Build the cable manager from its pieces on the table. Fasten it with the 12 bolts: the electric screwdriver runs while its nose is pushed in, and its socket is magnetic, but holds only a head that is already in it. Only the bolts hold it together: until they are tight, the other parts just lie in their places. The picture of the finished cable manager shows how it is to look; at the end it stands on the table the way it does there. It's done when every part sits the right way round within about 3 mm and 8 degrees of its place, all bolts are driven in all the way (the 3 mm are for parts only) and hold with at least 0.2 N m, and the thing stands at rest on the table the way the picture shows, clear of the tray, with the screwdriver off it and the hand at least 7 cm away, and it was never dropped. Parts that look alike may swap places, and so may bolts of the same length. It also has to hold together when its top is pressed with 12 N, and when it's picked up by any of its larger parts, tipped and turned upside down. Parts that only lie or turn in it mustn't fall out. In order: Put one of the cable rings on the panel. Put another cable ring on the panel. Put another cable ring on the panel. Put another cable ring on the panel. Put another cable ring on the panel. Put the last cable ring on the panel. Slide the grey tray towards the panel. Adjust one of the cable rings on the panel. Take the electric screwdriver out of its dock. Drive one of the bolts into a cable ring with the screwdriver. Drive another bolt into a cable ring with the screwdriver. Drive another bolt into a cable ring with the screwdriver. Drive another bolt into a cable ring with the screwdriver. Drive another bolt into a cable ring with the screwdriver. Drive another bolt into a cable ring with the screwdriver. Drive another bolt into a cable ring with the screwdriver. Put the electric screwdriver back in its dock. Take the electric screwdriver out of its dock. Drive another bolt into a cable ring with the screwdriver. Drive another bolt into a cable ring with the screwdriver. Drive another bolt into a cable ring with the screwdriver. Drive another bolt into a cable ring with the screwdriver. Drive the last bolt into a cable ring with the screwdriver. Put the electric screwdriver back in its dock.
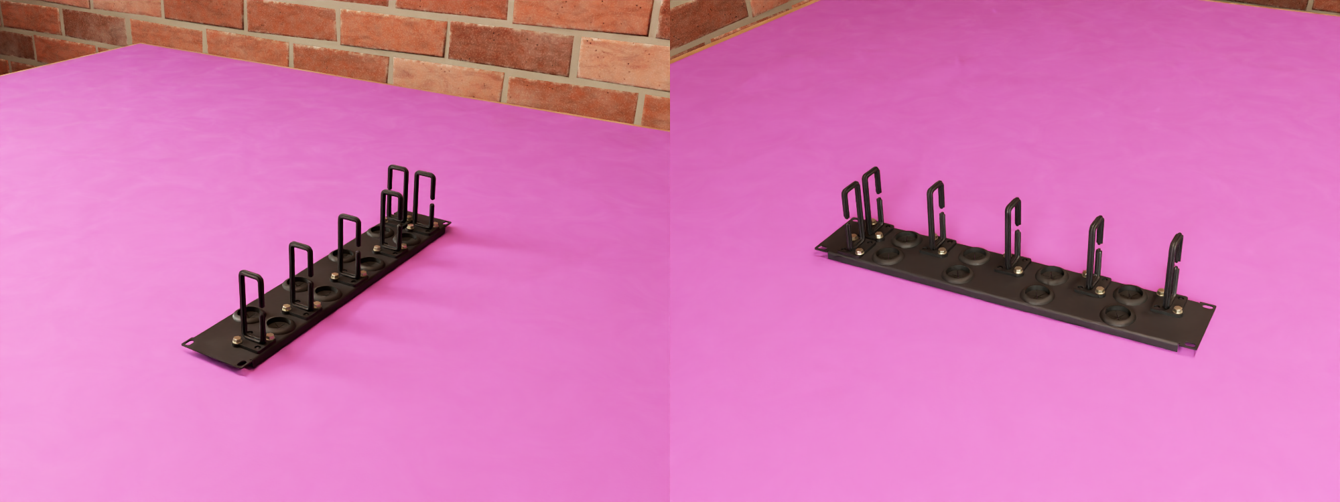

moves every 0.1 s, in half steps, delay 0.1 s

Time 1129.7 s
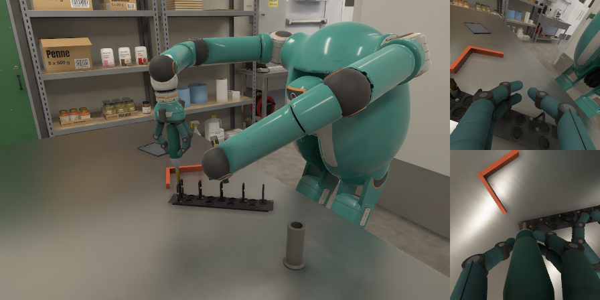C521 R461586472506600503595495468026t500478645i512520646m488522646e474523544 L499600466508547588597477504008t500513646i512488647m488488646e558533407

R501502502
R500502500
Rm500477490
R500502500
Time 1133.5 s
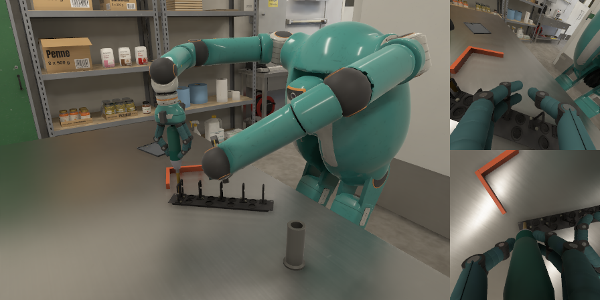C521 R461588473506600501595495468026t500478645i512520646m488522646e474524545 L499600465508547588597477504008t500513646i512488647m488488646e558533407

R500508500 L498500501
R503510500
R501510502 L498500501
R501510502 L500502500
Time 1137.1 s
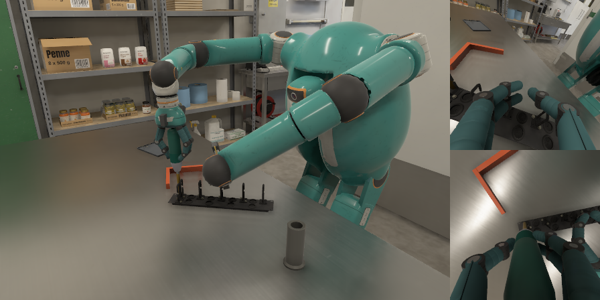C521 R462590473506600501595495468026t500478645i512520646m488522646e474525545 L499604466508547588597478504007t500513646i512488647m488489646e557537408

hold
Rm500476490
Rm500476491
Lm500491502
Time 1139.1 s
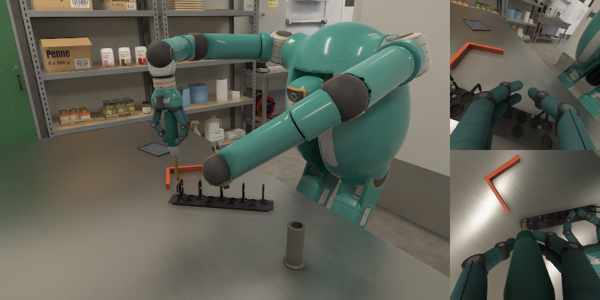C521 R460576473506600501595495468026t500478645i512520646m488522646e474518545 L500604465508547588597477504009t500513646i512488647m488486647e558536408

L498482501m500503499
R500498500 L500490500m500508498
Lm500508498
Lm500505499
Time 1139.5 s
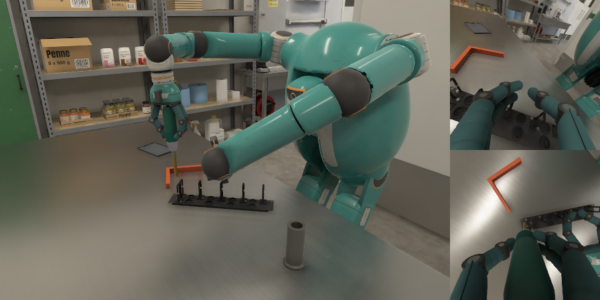C521 R460574473506600501595495468026t500478645i512520646m488522646e474517545 L499600465508547588597477504011t500513646i512488647m488482648e558533407

Lm500503499
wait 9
Rm500476490
hold
hold
hold
hold
hold
hold
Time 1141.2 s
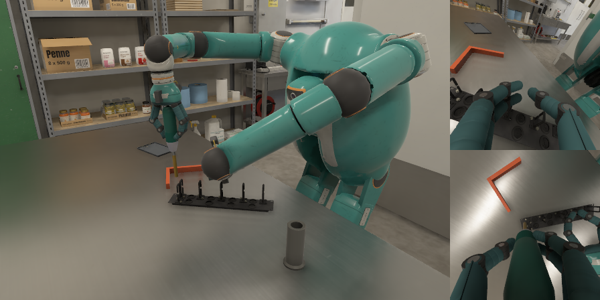C521 R460574473506600501595495468026t500478645i512520646m488522646e474517545 L499600465508547588597477504008t500513646i512488647m488488647e558534407

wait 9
R500496500t500526489
R500490497
R502480493500502500500
R506464485500504500500
R509450480498506501500
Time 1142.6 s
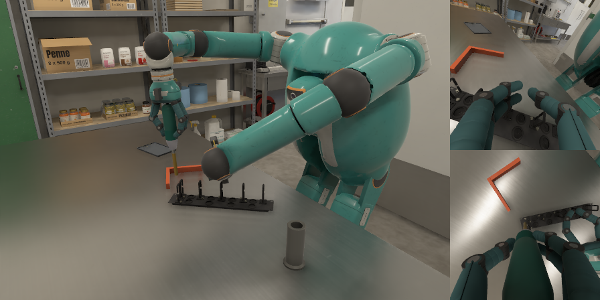C521 R460571472506600501594495467026t500478645i512520646m488522646e474516544 L499600465508547588597477504008t500513646i512488647m488488647e558534407

R512438474500510503500
R518438472501514504500
R524454472501518504500e512466474
R531478477501522504500
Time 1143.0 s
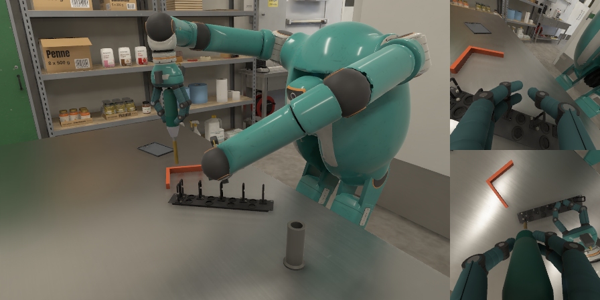C521 R464559466503600501591497458026t500478645i512520646m488522646e477509538 L499600465508547588597477504008t500513646i512488647m488488647e558534407

R531512490502524506500
R530538501501524507500
R522558511499522506500
R517562514498518504500
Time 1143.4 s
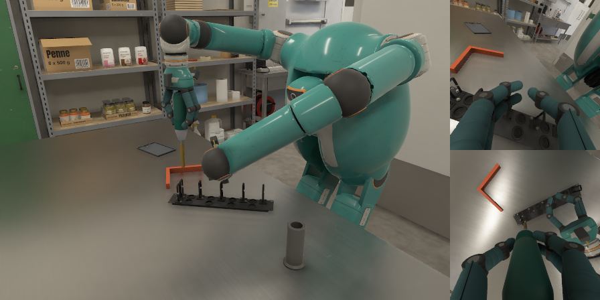C521 R469564465499600501583501444026t500478645i512520646m488522646e477509538 L499600465508547588597477504008t500513646i512488647m488488647e558534407

R509562511498512501500
R502560509500506500500
R498554507
R495546504
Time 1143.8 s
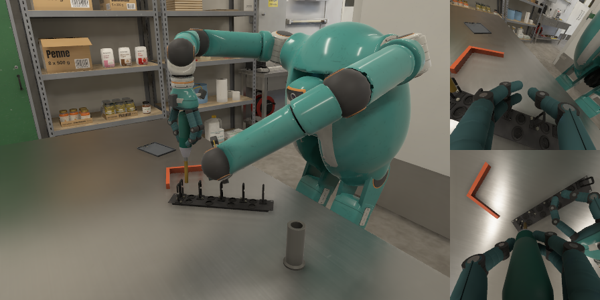C521 R470577467498600501578502438026t500478645i512520646m488522646e475515541 L499600465508547588597477504008t500513646i512488647m488488647e558534407

R494538502
R496526501
R497514500
R499504498
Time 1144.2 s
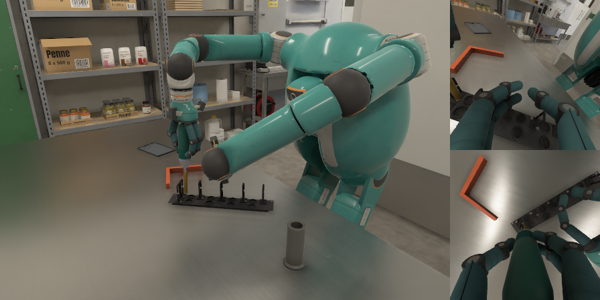C521 R469585468498600501578502438026t500478645i512520646m488522646e475520542 L499600465508547588597477504008t500513646i512488647m488488647e558534407

R500500500
hold
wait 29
R500500500
R497502500 L501498502
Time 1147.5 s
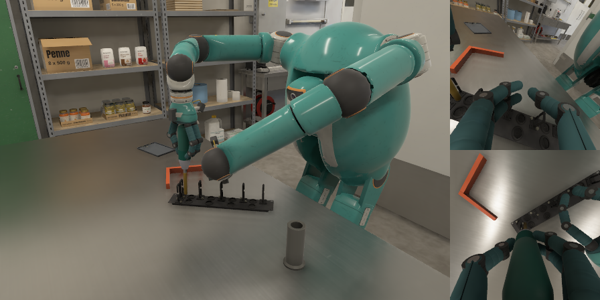C521 R469586468498600501578502438026t500478645i512520646m488522646e475520541 L499600465508547588597477504008t500513646i512488647m488488647e558534407

R494504499
R490506500502500499500 L501498502
R491508502 L503498500
R494506502
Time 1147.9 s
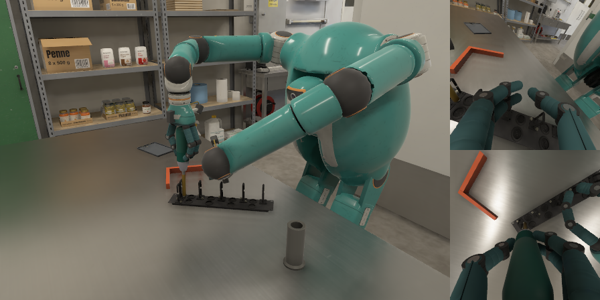C521 R468587468499600502578502438026t500478645i512520646m488522646e475521541 L499600466508547588597477504008t500513646i512488647m488488647e558533407

R498502501
R500504500
R502506499
R501508502
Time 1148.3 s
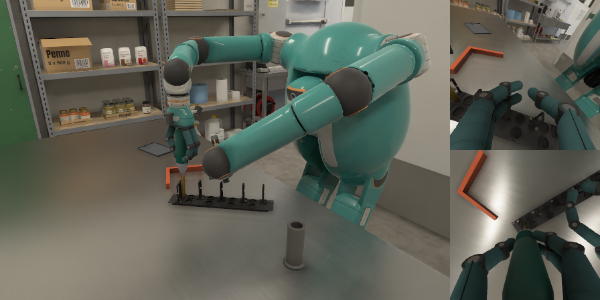C521 R467588468499600502578502438026t500478645i512520646m488522646e475522541 L499600465508547588597477504008t500513646i512488647m488488647e558533406

L500504500
R498508501 L500510500
Rm500477491 L500514500
L500514500
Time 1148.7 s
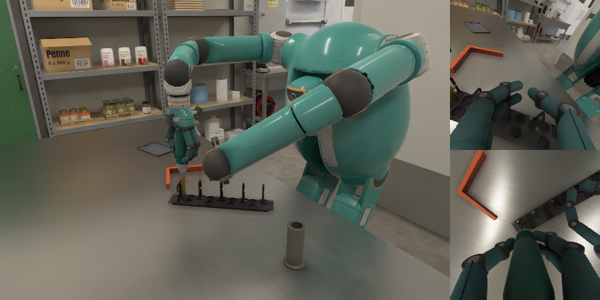C521 R467589468499600502578502438026t500478645i512520646m488522646e475523541 L500602466508547588597477504008t500513646i512488647m488488647e558535407

L499512498
R501506502 L499512498
R500510500 L500510500
R500514500 L500510500
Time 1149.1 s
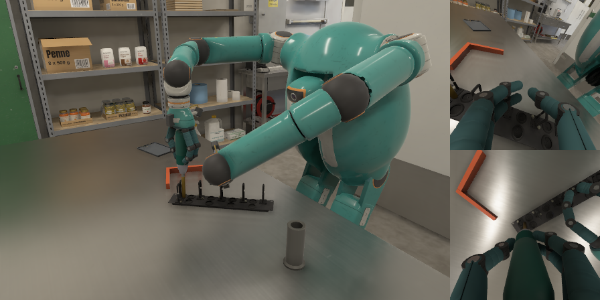C521 R467590468499600502579502438026t500478645i512520646m488522646e475523541 L500604466508547588597477504008t500513646i512488647m488488646e558536408

R500516500
R501514502502502499500t500527488 L500506500
Lm500498501
hold
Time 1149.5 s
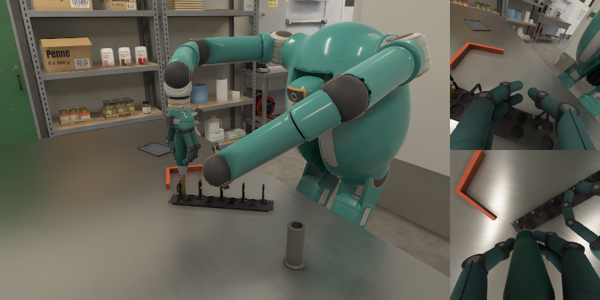C521 R467590467499600502578502438026t500478645i512520646m488522646e475523540 L499604466507547588597478504007t500513646i512488647m488490646e557537408

Lm500497501
hold
Lm500496502
hold
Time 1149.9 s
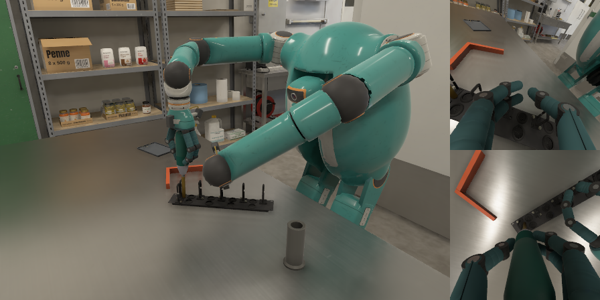C521 R467590467499600502578502438026t500478645i512520646m488522646e475523540 L499604466507547588597478504007t500513646i512488647m488490646e557537408

Lm500495502
hold
R500510503 Lm500495502
R500506503
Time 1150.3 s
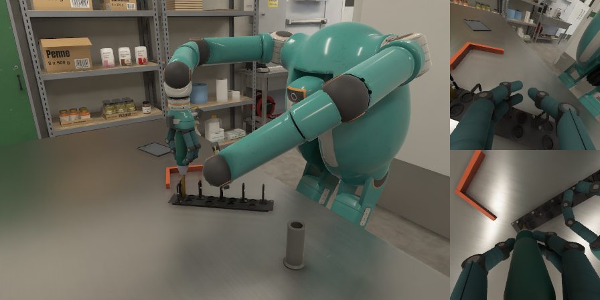C521 R468590468499600502578502438026t500478645i512520646m488522646e475523540 L499604466507547588597478504007t500513646i512488647m488490646e557537408

R500500503 Lm500494502
R500494503
R501488502
R502478499 Lm500493502
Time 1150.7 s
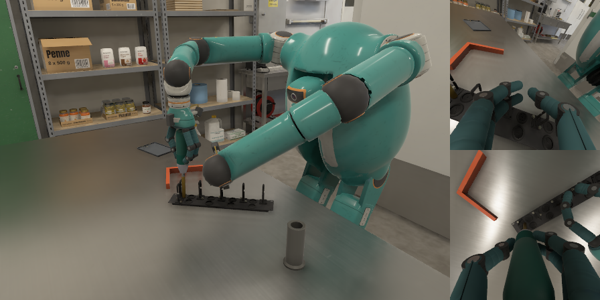C521 R468589468499600502578502438026t500478645i512520646m488522646e475523541 L499604466507547588597478504007t500513646i512488647m488490646e557537408

R503462497 L500504500
R506450498 L500498500
R507448499 L500488500m500492503
R506448498 L500478500
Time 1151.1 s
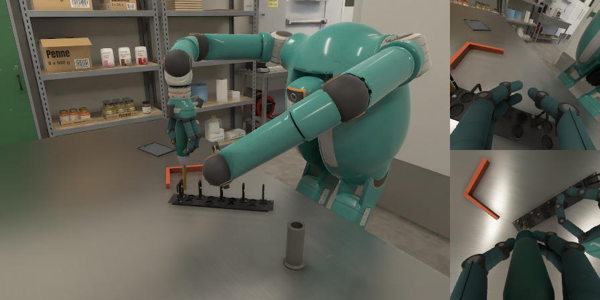C521 R469580468499600502578502438026t500478645i512520646m488522646e475518541 L499603465508547588597477504009t500513646i512488647m488485648e558536407

R506462498 L500478500m500499501
R505476496 L500484497m500504499
R502490499 Lm500505498
R500496500 Lm500504498
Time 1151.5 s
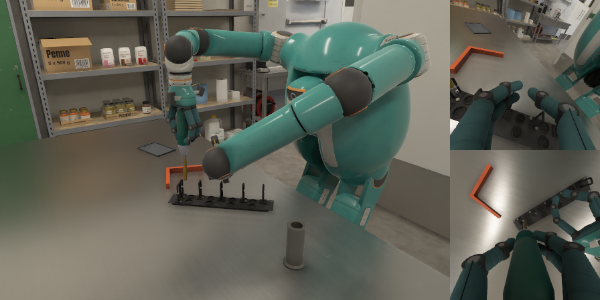C521 R470574467499600502578502438026t500478645i512520646m488522646e475515541 L499600465508547588597477504010t500513646i512488647m488485648e558533406

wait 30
Ri500479492
hold
hold
hold
hold
hold
Rt500526489
hold
hold
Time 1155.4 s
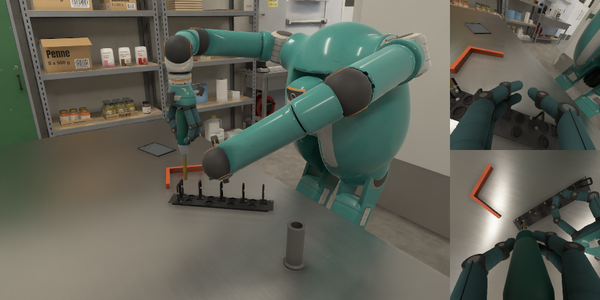C521 R469574467499600502578502438026t500478645i512520646m488522646e475515541 L499600465508547588597477504008t500513646i512488647m488487647e558533406

hold
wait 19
R497496505
R492494512500502500500
R485494526500508500500
